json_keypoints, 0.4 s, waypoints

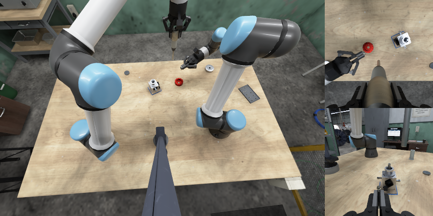R 486 -195 171, -46 86 -22, 88 47 -1, 2. L 493 -109 413, 0 0 -100, 0 100 0, 38. Camera -103 -4 839, 38 -2 -92, -6 -100 0
{"right": {"points": [541.4, -297.9, 196.6, 476.3, -199.8, 170.8, 495.5, -189.5, 170.6]}, "left": {"points": [492.8, -109.2, 533.5, 493.4, -80.3, 413.5, 493.3, -137.9, 413.5]}}

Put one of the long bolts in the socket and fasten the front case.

{"right": {"points": [556.9, -239.7, 189.1, 492.1, -138.3, 182.8, 510.3, -128.8, 182.7]}, "left": {"points": [492.8, -109.2, 534.4, 493.4, -85.2, 414.4, 493.2, -133.0, 414.3]}}
